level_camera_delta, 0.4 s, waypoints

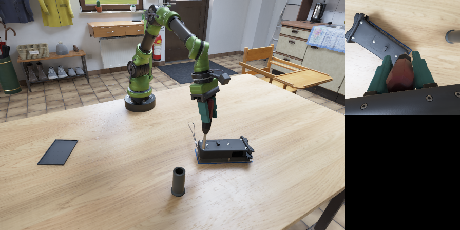R 135 378 624, 23 95 -19, -66 1 -75, 34. Camera 584, 2 52 86, 100 -3 0

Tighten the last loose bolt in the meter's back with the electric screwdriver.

R499507500500500500466
